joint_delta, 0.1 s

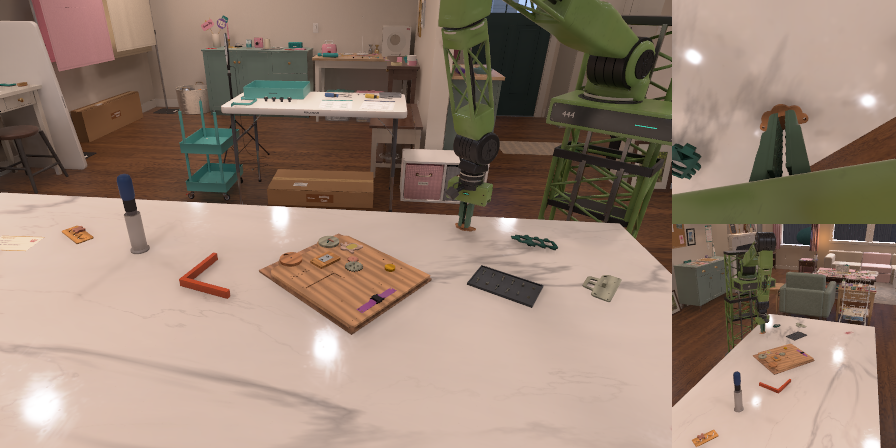R joints 16 63 135 -1 -18 -24, 579 -143 16, 0 0 -100, 17 -98 0, 7. Torso joints 816. Base. Camera 1615 403 593, -62 -64 -45, -72 69 0

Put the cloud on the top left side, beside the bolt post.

R500473502507530503493
